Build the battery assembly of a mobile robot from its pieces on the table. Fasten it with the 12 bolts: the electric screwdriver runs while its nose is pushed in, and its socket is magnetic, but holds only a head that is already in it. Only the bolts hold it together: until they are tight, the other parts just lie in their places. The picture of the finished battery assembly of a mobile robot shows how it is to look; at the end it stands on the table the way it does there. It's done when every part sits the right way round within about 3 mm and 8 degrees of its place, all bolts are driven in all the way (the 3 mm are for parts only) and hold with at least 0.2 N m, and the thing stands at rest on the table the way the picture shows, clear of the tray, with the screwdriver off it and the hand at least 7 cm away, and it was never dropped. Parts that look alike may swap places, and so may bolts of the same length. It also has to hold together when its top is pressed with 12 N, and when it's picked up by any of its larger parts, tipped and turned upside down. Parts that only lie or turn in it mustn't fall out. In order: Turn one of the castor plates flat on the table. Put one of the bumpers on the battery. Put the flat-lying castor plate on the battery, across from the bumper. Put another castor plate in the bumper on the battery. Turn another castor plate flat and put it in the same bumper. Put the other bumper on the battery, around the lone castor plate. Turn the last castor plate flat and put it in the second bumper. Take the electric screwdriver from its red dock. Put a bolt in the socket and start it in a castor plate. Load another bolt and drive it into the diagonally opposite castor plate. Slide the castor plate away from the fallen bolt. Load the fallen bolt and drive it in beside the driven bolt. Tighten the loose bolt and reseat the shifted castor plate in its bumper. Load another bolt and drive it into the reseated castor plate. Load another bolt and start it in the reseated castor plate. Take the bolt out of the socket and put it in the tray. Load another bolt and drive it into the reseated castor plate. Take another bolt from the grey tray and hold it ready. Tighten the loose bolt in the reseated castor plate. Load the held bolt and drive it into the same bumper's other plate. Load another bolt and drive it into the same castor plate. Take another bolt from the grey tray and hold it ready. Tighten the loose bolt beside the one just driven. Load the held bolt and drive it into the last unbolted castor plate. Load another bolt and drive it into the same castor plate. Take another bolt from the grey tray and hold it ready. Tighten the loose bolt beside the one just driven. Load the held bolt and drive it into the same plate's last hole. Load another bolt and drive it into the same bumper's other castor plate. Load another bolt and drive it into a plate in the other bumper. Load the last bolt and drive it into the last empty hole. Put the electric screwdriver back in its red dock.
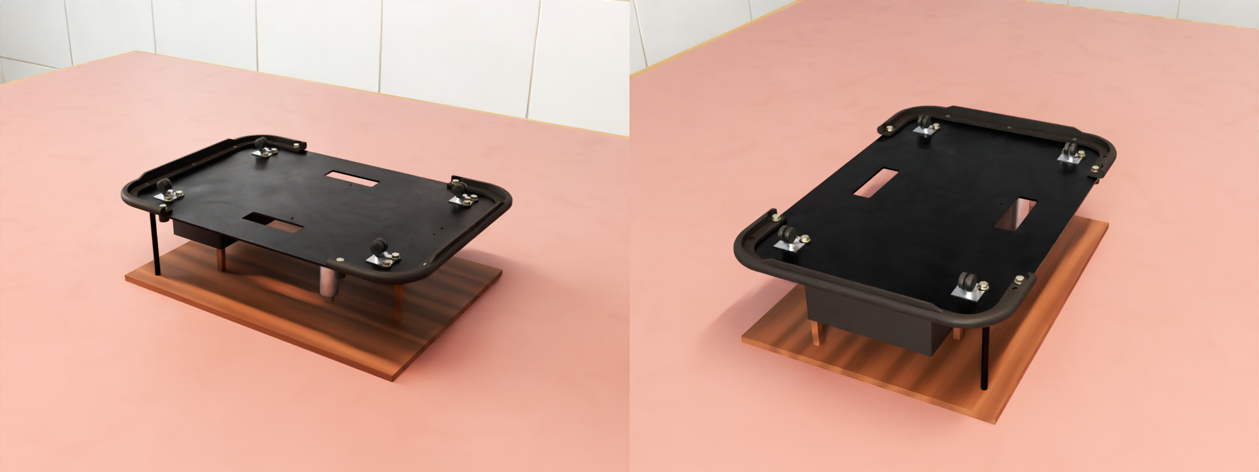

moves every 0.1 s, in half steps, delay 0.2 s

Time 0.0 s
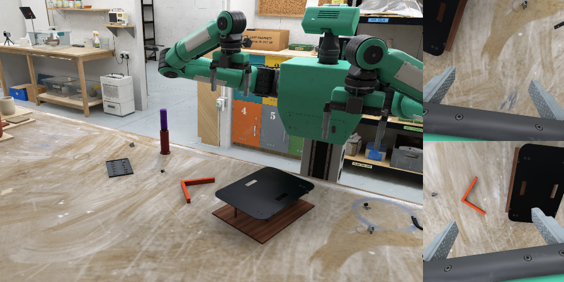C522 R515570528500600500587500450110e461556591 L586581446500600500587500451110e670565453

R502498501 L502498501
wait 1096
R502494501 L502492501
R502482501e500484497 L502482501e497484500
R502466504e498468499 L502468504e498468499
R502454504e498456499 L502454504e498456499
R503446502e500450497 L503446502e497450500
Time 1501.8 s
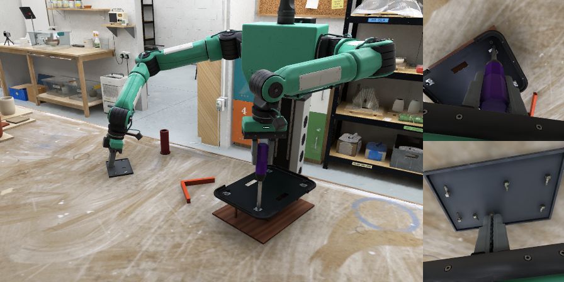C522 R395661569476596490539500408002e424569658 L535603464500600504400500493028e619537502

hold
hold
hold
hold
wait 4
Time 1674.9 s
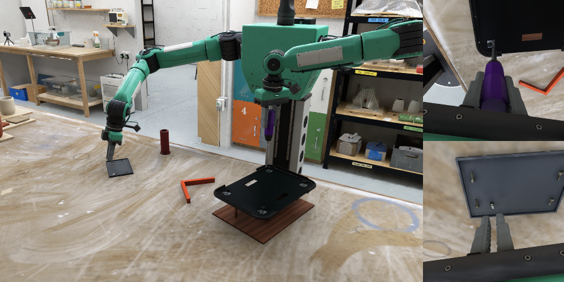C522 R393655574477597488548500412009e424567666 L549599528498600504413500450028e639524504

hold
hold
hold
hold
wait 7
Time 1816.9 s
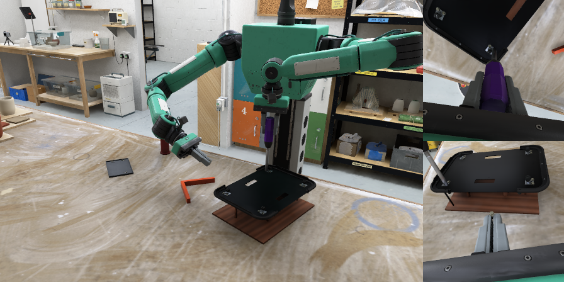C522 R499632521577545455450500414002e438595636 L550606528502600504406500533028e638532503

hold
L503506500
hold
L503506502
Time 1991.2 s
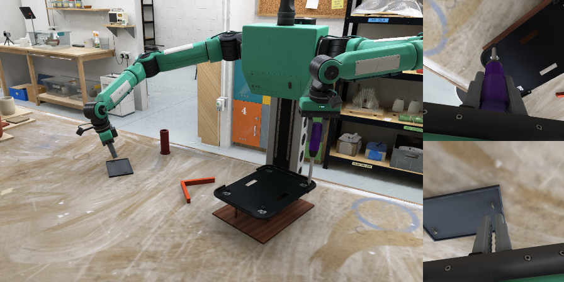C522 R397655582524597509464500593006e424570655 L580598494500600505400500504028e670532511

hold
hold
hold
hold
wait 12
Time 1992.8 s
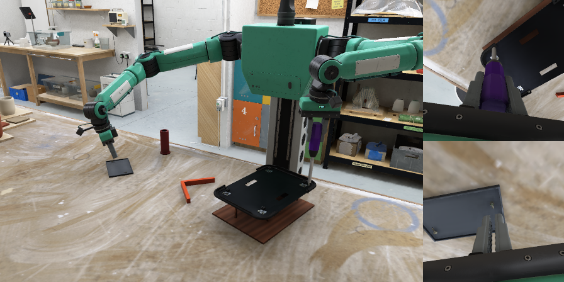C522 R397655582524597509464500593006e424570655 L580598494500600505400500504028e670532511

hold
hold
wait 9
R502500501 L502498501
R502502501 L500500503
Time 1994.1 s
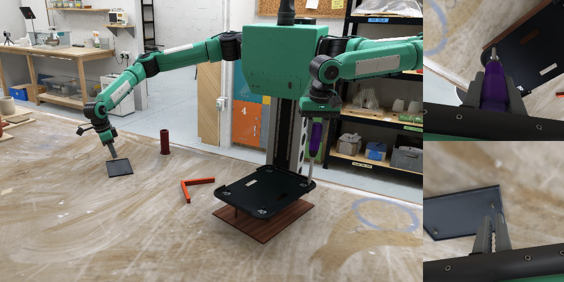C522 R397655582524597509464500593006e424570655 L580598494500600505400500504028e670532511

R503508502 L500506503
R503514502 L500510503
R503518502 L502510501
R500518503 L502510501
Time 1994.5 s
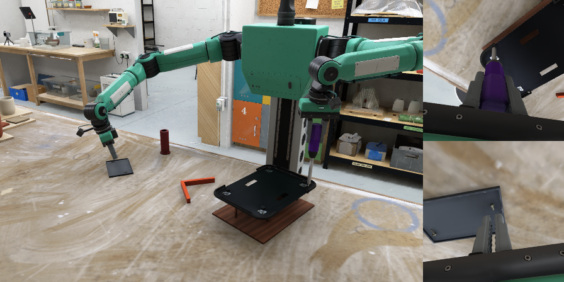C522 R398657582524597509464500593006e425570655 L579600494500600505400500504028e670532511

R500514503 L502508501
R502508501 L500502503
L499500502
R502500501 L500500500
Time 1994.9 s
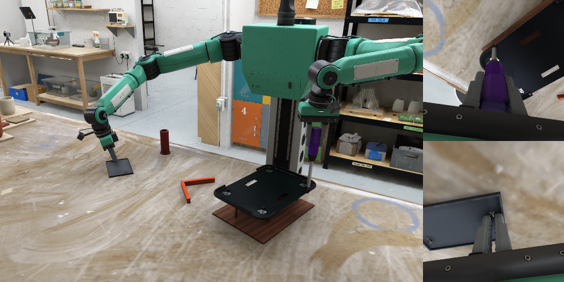C522 R398660582524597509464500593006e425572654 L579602494500600505400500504028e670533510

hold
R500500503500500500497 L505498504
hold
L499496504
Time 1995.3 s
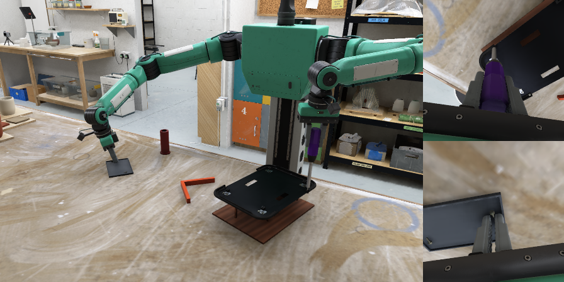C522 R398661582524597509464500593004e425572653 L579603494500600505400500504028e669534510

hold
L498498499
L504498498
L506498502
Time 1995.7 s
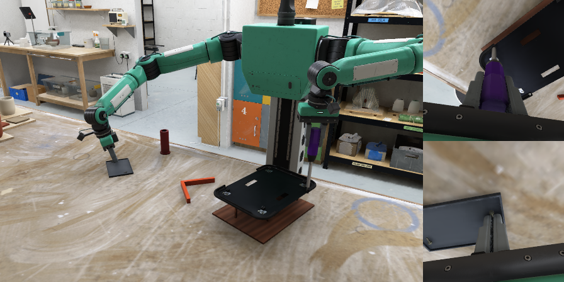C522 R397661582524597509464500593002e425572653 L579603494500600505400500504028e669534510

L504498505
L498498506
L498498503
L501498498
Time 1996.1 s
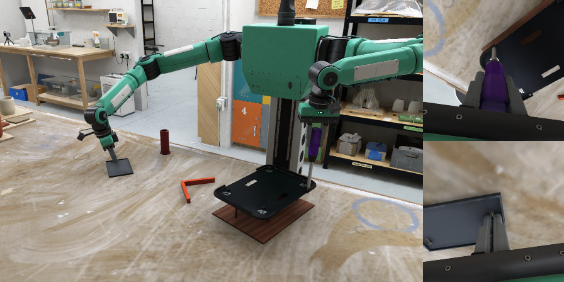C522 R397661582524597509464500593002e425572653 L579603494500600505400500504028e670534510

L504498498
L505498504
L502498507
L496498505
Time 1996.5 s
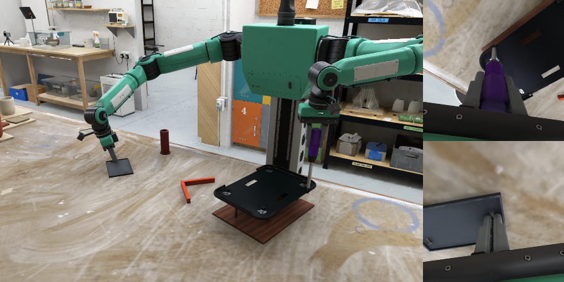C522 R397661582524597509464500593002e425572653 L579603494500600505400500504028e670534510

hold
L500498500
L503498500
hold
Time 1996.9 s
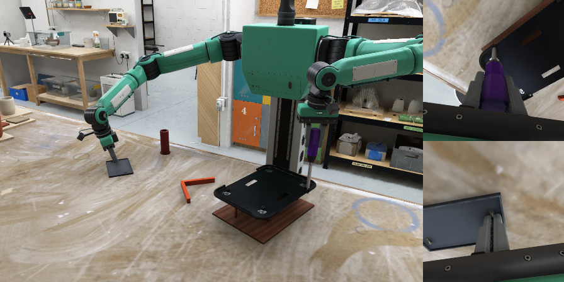C522 R397661582524597509464500593002e425572653 L579603494500600504400500504028e669534510

hold
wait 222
L502498501
R502496501 L502500501
R502488501 L502502501
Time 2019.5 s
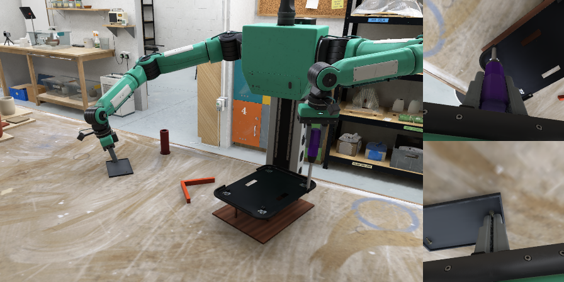C522 R397661582524597509464500593002e425572653 L579603494500600505400500504028e669534510

R502478501499500502500 L502504501
R504470501498498503500 L502506501
R512466494496492505500 L502508501
R524466485495484506500 L502510501
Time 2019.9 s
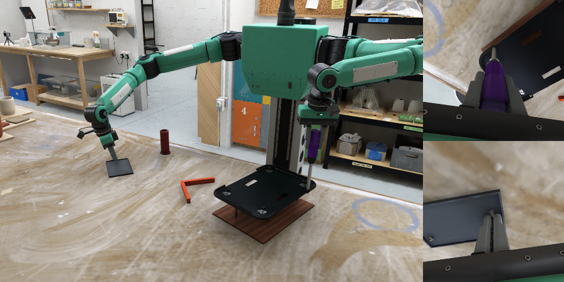C522 R398658582524597509463500593002e425571654 L579604494500600505400500504028e669534510

R533468479493476512500e497478508 L503510500
R543472472489470514500 L504508501
R559476464486462519500 L505506504
R569484457482454521500 L502506504
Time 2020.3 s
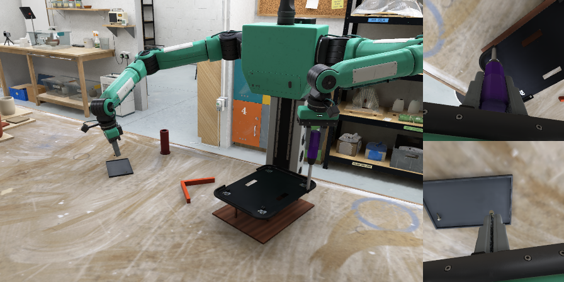C522 R403651579515599507451501587002e424567658 L579605494500600505400500504028e669534510

R574482450479450522500 L502506501
R576482447477450521500 L501506498
R580484445474448518500 L503506500
R582484443471448516500e499500494 L504506501
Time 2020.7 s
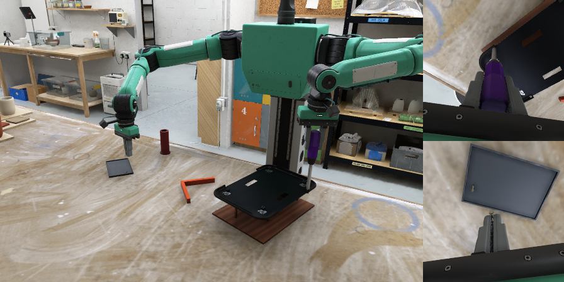C522 R417647569499600496424502565002e423565660 L579605494500600505400500504028e669534510

R579482444470450513500 L505506504
R580478442470448510500 L502504504
R582480446468448506500
R582484449468448503500
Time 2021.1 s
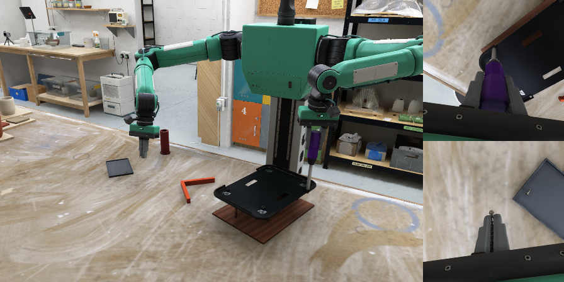C522 R435644556493596473405502530002e423565660 L579605494500600504400500504028e669535510

R584484450467448501500e503510490 L502506501
R585484449467448498500
R586484447468448493500
R586484447470448490500
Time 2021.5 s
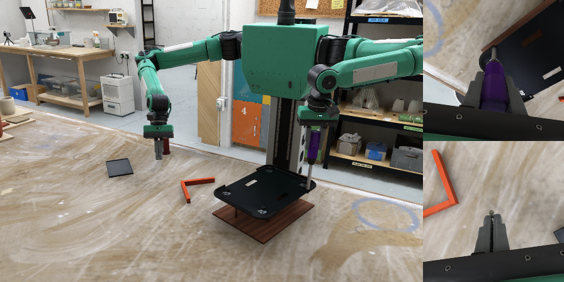C522 R453640545506587451400502491002e424567658 L579605494500600505400500504028e669535510

R586480447470450487500e507516463 L502504501
R590480449469450485500
R590478452471448481500
R589480457474450481500
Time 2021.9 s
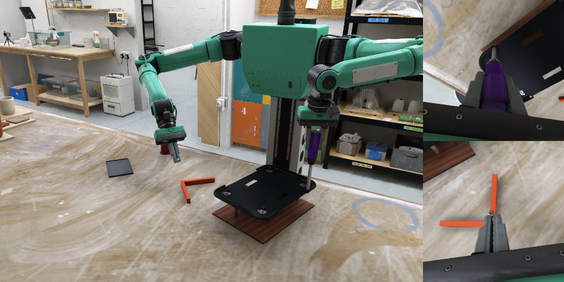C522 R472637533534573440412502453002e425571652 L579605494500600505400500504028e669534510

R585482463477452481500
R574486470480458483500
R558486478482466484500
R542490487487474488500
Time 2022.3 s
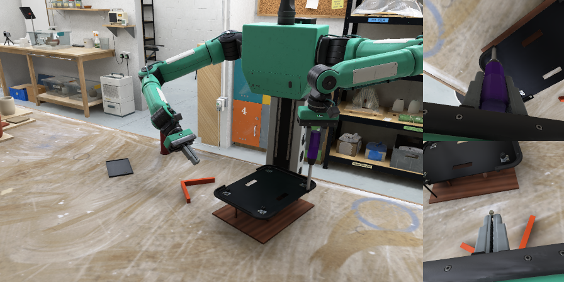C522 R490633524564555447435503424002e430582643 L579605494500600505400500504028e669534510

R529494491493482492500
R518494493495490496500
R508498499
hold
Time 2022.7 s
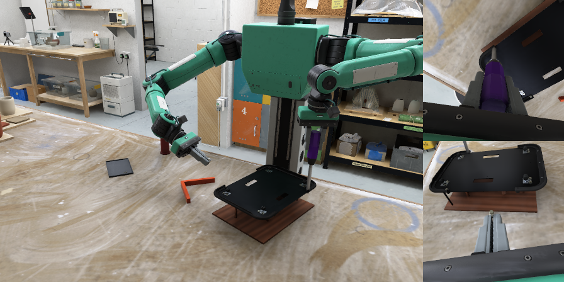C522 R498632521577546455449501414002e436591636 L579605494500600505400500504028e669534510

hold
hold
hold
hold
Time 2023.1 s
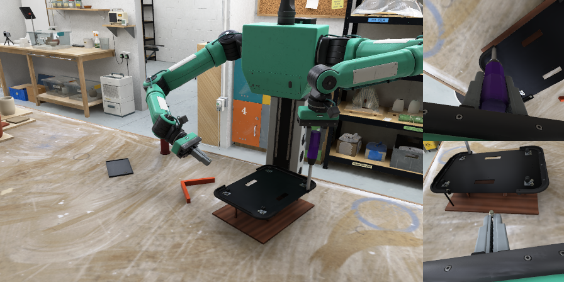C522 R499632521577545455450500414002e437592635 L579605494500600505400500504028e669534510

hold
hold
hold
hold
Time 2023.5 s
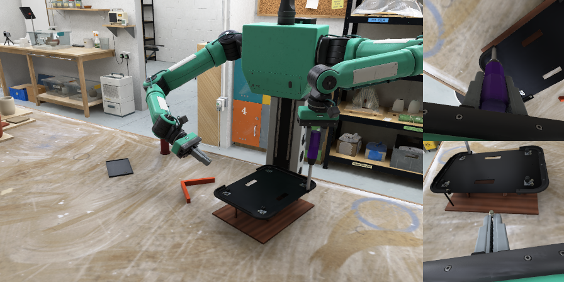C522 R499632521577545455450500414002e437592635 L579605494500600505400500504028e669534510

hold
hold
hold
hold
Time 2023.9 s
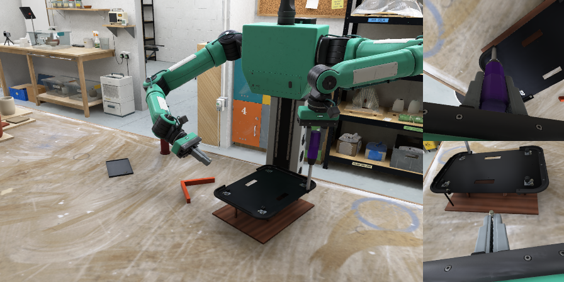C522 R499632521577545455450500414002e437592635 L579605494500600505400500504028e669534510

hold
hold
hold
L502506501
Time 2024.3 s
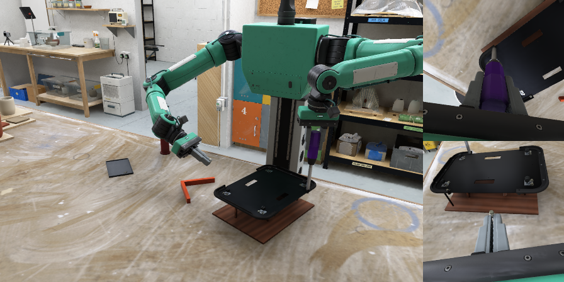C522 R499632521577545455450500414002e437592635 L579605494500600505400500504028e669534510

hold
hold
L500504503
L500506503
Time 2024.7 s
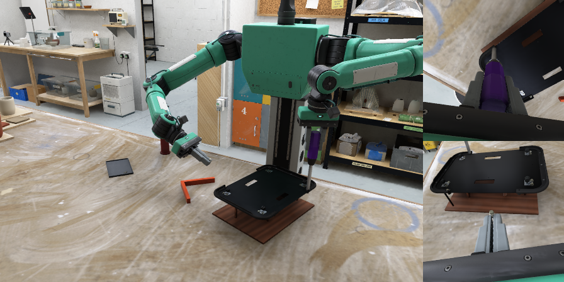C522 R499632521577545455450500414002e437592635 L579605494500600505400500504028e669535510

hold
hold
L503506502
hold
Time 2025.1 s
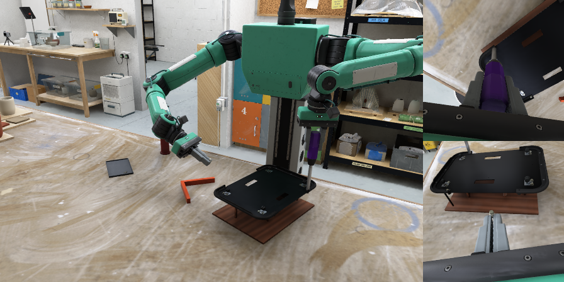C522 R499632521577545455450500414002e437592635 L579606494500600505400500504028e669535510

L502506501
hold
L502506501
hold
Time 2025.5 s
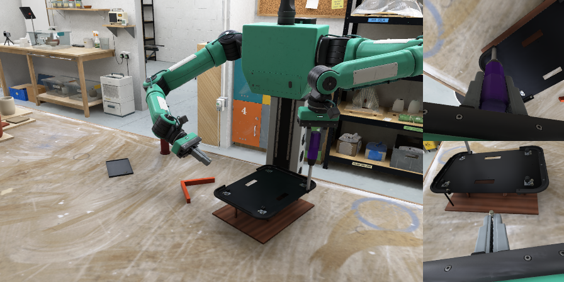C522 R499632521577545455450500414002e437592635 L579606494500600505400500504028e669535510

hold
L502506501
hold
hold
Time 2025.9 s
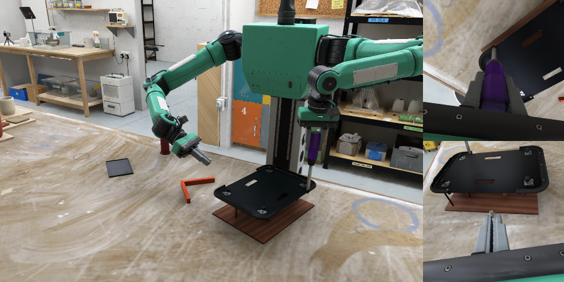C522 R499632521577545455450500414002e437592635 L579606494500600505400500504028e669535510

hold
hold
hold
hold
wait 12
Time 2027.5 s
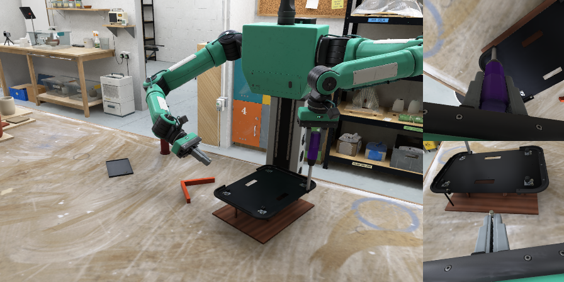C522 R499632521577545455450500414002e437592635 L579606494500600505400500504028e669535510

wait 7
L502504501
L502500501
L500496503
L500494503
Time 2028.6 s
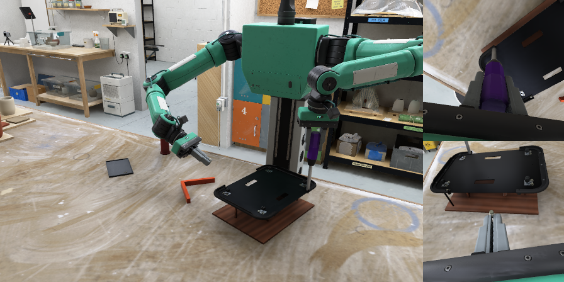C522 R499632521577545455450500414002e437592635 L579606494500600505400500504028e669535510

L500492503
L500490503
L500486503
L502482501
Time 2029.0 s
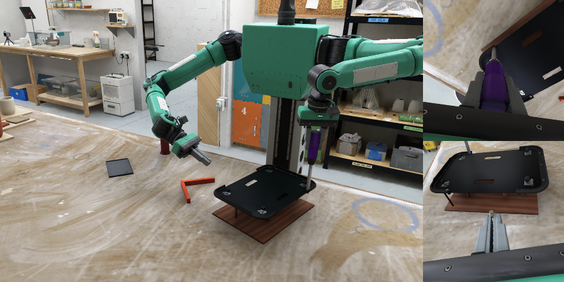C522 R499632521577545455450500414002e437592635 L579605494500600505400500504028e669535510

L502484501
L502486501
L499488502
L499486502
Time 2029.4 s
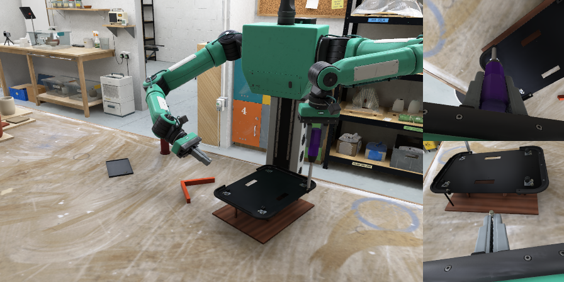C522 R499632521577545455450500414002e436592636 L579603494500600505400500504028e670534510

L499486504
L501486506
L501486506
L500484503
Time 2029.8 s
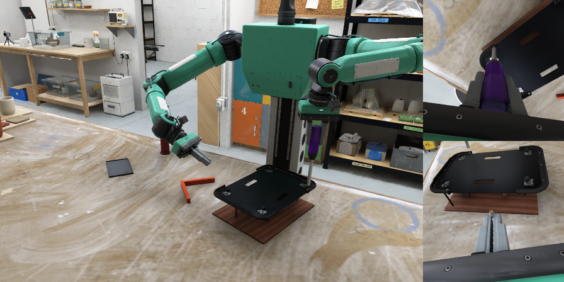C522 R499632521577545455450500414002e437592636 L579600494500600505400500504028e670533510

L499486502
L499488502
L502488501
L502486501
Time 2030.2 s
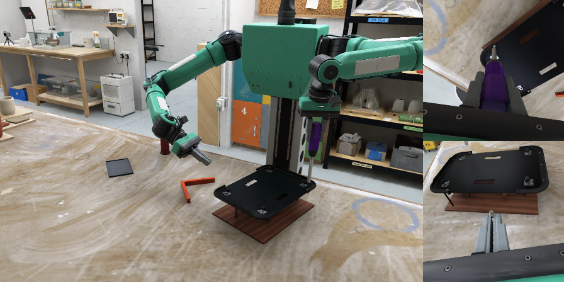C522 R499632521577545455450500414002e437592636 L579598494500600505400500504028e670532511

L502488501
hold
L500496503
hold
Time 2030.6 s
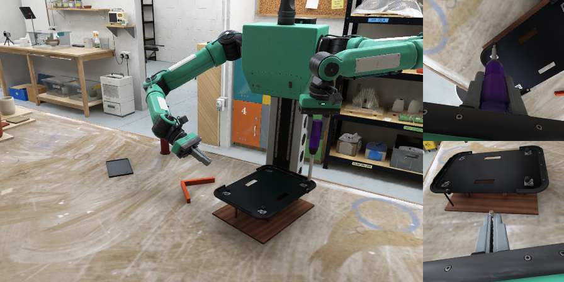C522 R499632521577545455450500414002e437592636 L579596494500600505400500504028e670532511

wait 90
L496496505
L491494508
L480492513500498500500e476488492
L468490516500496500500
